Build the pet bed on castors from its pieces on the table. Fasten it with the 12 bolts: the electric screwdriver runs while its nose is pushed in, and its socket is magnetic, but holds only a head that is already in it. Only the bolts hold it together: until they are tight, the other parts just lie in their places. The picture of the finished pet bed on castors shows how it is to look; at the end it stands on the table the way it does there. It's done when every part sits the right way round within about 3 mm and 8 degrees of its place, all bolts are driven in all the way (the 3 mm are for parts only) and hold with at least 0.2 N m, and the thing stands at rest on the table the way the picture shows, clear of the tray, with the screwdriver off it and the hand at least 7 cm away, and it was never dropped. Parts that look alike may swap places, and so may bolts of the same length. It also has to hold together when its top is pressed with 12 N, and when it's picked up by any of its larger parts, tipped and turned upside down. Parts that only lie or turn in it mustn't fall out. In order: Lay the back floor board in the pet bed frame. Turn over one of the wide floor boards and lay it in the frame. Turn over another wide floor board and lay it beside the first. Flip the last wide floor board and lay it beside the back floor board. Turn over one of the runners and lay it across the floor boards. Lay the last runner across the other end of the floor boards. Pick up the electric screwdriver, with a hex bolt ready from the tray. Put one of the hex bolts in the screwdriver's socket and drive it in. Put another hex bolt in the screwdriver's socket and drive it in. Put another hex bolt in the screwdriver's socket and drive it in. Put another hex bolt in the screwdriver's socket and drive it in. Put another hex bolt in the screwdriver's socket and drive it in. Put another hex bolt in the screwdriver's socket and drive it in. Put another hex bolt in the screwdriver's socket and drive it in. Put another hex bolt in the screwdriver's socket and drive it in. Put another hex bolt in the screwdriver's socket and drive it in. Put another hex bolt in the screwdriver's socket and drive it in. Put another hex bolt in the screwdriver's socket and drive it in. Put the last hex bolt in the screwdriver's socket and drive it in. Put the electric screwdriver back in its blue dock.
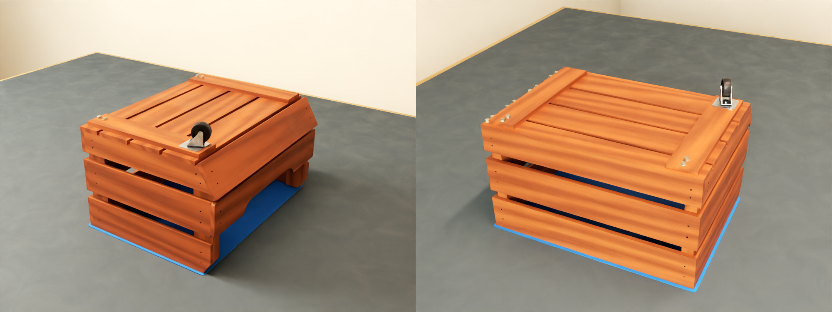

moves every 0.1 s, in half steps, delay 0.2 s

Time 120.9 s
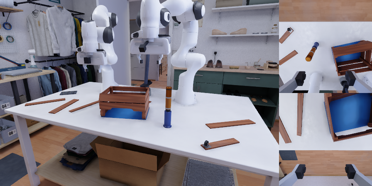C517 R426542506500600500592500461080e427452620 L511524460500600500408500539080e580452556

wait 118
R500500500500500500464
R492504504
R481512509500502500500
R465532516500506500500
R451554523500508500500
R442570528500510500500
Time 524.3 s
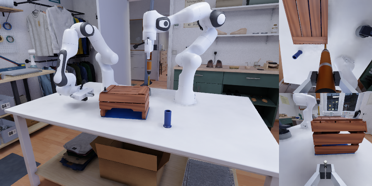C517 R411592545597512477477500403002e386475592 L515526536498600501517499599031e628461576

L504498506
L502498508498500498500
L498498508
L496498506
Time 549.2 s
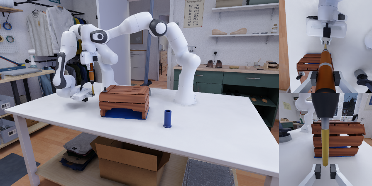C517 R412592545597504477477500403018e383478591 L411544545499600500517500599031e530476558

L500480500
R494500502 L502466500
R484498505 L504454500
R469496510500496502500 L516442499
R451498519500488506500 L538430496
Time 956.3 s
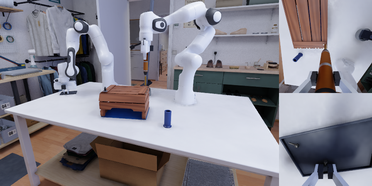C517 R322614630500600500600500503008e375466636 L508527538497600500517500599031e622458578

R500502500500500500497
R500500500
hold
R500500500500500500497
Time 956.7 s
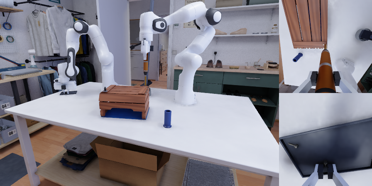C517 R322615630500600500600500503003e374467636 L509527538497600500517500599031e622458578

hold
hold
R500500500500500500505
hold
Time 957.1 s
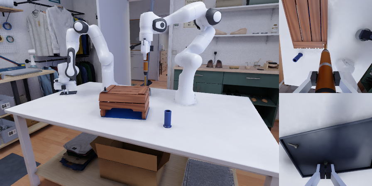C517 R322615630500600500600500503002e374467636 L509527538497600500517500599031e622458578

hold
L500508502
hold
hold
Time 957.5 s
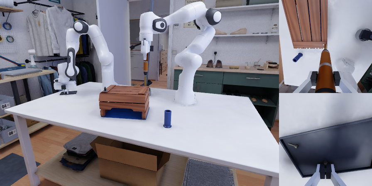C517 R322615630500600500600500503002e374467636 L509527538497600500517500599031e622458578

hold
hold
L502508500
hold
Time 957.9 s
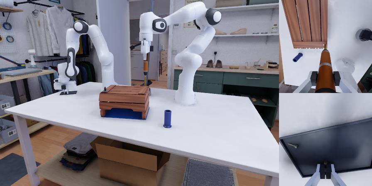C517 R322615630500600500600500503002e374467636 L509527538497600500517501599031e622458579

hold
hold
L500508500
hold
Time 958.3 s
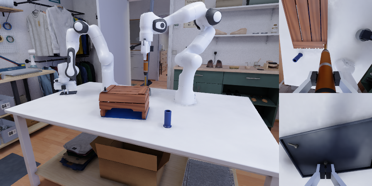C517 R322615630500600500600500503002e374467636 L509527538497600500517501599031e622458579

hold
hold
hold
hold
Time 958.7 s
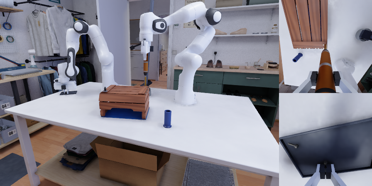C517 R322615630500600500600500503002e374467636 L509528538497600500517501599031e622458578

hold
hold
hold
hold
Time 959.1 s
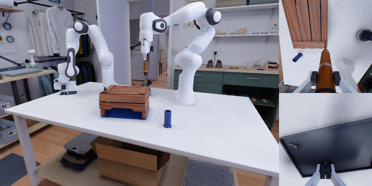C517 R322615630500600500600500503002e374467636 L509528538497600500516501599031e622458579

L500508500
hold
hold
hold
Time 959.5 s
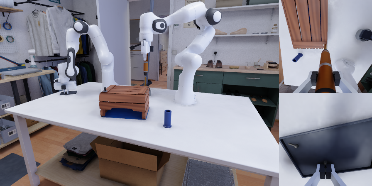C517 R322615630500600500600500503002e374467636 L508528538497600500517500599031e622458578

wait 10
L502506500
R500494500 L502500500
R500486500 L502490500
R501476490504504500500 L496482504
R503468476508510500500 L487474511
R507464451516520499500e539478454 L468472526
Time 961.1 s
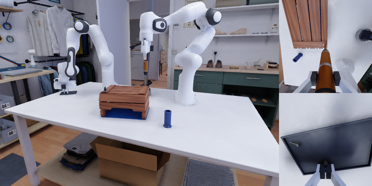C517 R322612629499600501600501501002e377465636 L509526538497600500517501599031e622458579

R514464431524530497500 L450480541
R521468417532536494500 L435490554
R527468412536540492500 L425496559
R537470412535542488500 L419500559
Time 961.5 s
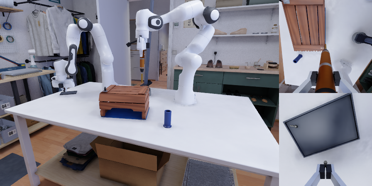C517 R325605616503599516598500481002e386461625 L499522546497600500517501599031e615455577

R547472413535544486500 L417504555
R561476418535546482500 L415506549
R574478423535548478500 L410508543
R580482429532546474500 L406510536
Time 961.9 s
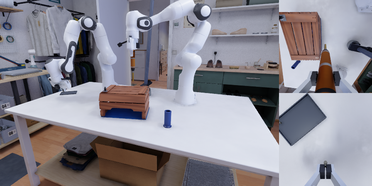C517 R335599598521591536586501449002e390460616 L481523558498600500517501599031e600451574

R586484433528546472500 L403512526
R590486438524546470500 L403514514
R591488442522544469500 L404516502
R593492446520544467500 L403516490
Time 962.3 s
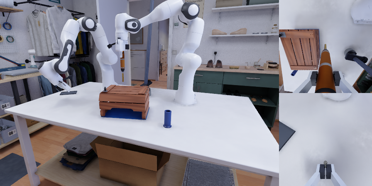C517 R353595584549576542564501423002e390463608 L461526564498600500517501599031e580451569

R595494444516544465500 L403518480
R593494442512542465500 L404518470
R593494442510542465500 L406518464
R591496440508544465500 L407518458
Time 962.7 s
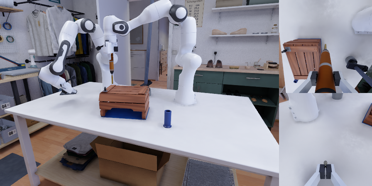C517 R372593573576557531538501407002e387467603 L440530561498600500517500599031e560456564

R588496439506544466500 L411520453
R586498437504542466500 L415522451e421552483
R586498435500542466500e479518491 L419524453
R582500435498542466500 L434524462
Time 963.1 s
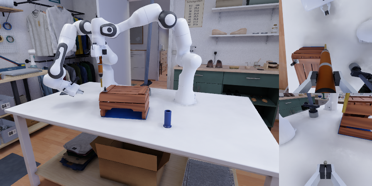C517 R391593560593536508508501400002e384471600 L421534552498600501517500599031e542466558

R578500437496540470500 L456522473
R567500448495532476500 L479512483
R548498465495520484500 L492504492
R527498482498512492500
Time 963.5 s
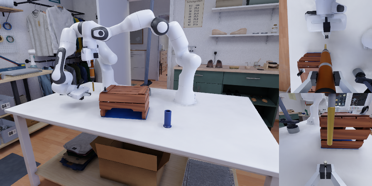C517 R408593548597515483483500402002e381474597 L411539546497600500517500599031e532475556

hold
R502500498
hold
hold
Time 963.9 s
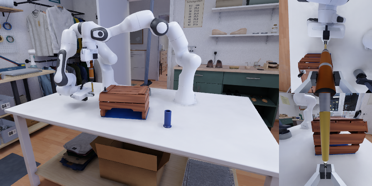C517 R412592545597512478478500403002e381475596 L411539546497600500517500599031e532475556

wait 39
L502502500
L502506500
L502508498
L500506498
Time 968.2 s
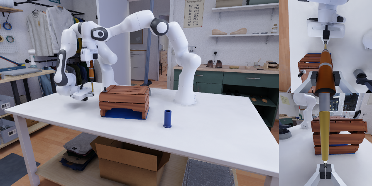C517 R412592545597512478478500403002e381475596 L411540546497600500517500599031e532474556

L500506500
L500508500
L500510500
L502512500
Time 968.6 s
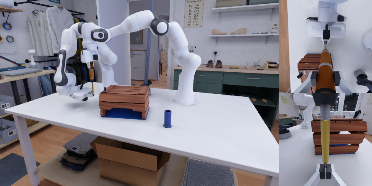C517 R412592545597512478478500403002e381475596 L412542545497600500517500599031e532475556

R500498500500500496500 L502514500
R500496498497500490500 L504518498
R500496498497500488500
R502496500497500488500
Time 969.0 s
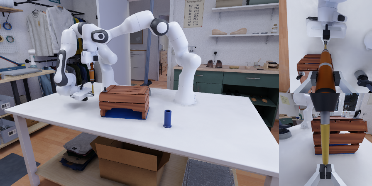C517 R411593545597510478478500403002e380476596 L412543545496600500517501599031e532474556

L504508500
R500498500
L502504500
L500500500
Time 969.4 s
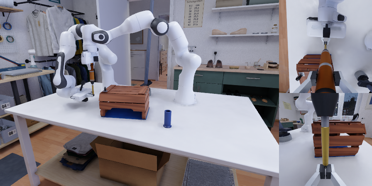C517 R412593545597504478477500403002e378478595 L412544545496600500517500599031e532474556

L500500500
L500500502
hold
hold
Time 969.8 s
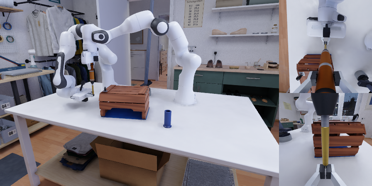C517 R412592545597504478478500403002e378478595 L412543545496600500517500599031e532474556

L500500500
hold
hold
hold
hold
L500500500
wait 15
R500500500500500500516
hold
hold
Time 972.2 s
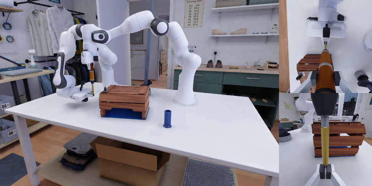C517 R412592545597504478478500403002e378478595 L412543545497600500517501599031e532474556

hold
hold
hold
L500492500
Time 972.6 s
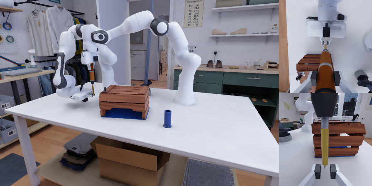C517 R412592545597504478478500403018e378478595 L412544545497600500517500599031e532475556

L500482500
R494500502 L502470500
R484498505 L508462500
R471496510500502502500 L522452499
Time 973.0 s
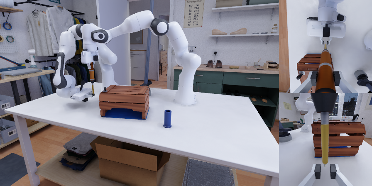C517 R411592545597504478478500403018e378478595 L412541545497600500517500599031e532474556

R457498521502502506500 L540438500
R444500535503504512496 L554428501
R433504552505506520500 L564428502
R428506562508508528500 L574438500
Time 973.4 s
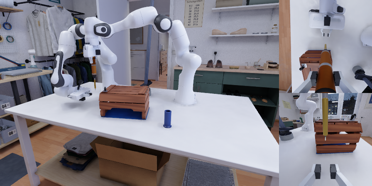C517 R403592550597508476476500403018e377476599 L420529545496600500517500599031e541467557

R426506567508510530500 L582446499
R426508569510510529500 L588464499
R428508570512510531500 L588484501
R428508572512510531500 L578500499
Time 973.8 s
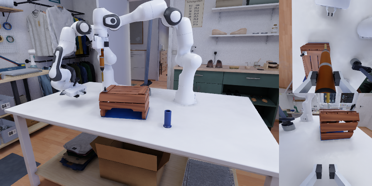C517 R387593564591529470469500405014e380469607 L436518545496600500517501599031e557457561

R428508572512510531503 L552506501
R428510572512510531500 L528508500
R426510571514510533497 L510504499
R426512571516510531500
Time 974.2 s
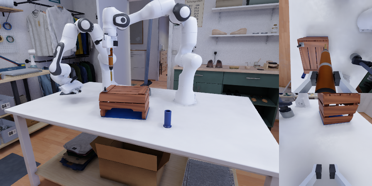C517 R371595579579551466461500408017e385463616 L448519546497600500517500599031e568453564

R426512571516510531500
R428512572516510531500 L500498500
R426510575516510533500
R426510575518510531500
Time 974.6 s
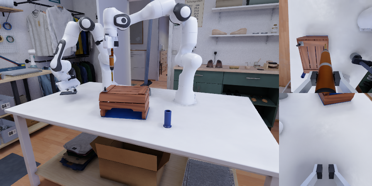C517 R356597594563570467454500411012e387460621 L449519545497600500517500599031e568453564

R426512575520510531500
R428514572520510531500
R428512572520510531500
R428512574520512531500
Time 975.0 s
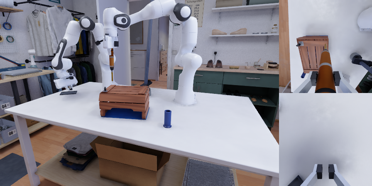C517 R340600610543586473447500415012e388459625 L449519545497600500517500599031e568453564

R426514575520512531500
R428516574522512529500
R428518572522510529500
R428520572522510529500
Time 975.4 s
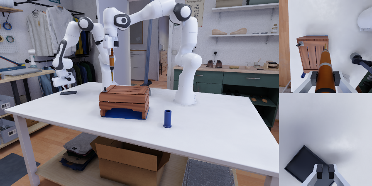C517 R325602626522596483440500420012e385461625 L449519545497600500517500599031e568453564

R434522572522510527500
R444522562519510523500
R462522542515506515500
R479516521509502509500
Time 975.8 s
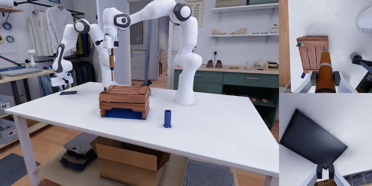C517 R311606640504600496434499425012e377466624 L449519545497600500517500599031e568453564

hold
R498502500
hold
R500502500
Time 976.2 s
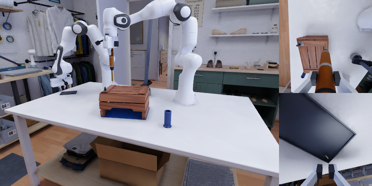C517 R309608643500600500433499426012e375468623 L449519545497600500517500599031e568453564

hold
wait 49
R502502498 L500500500
R506508494 L502506498
R511514491500502500500 L502510498
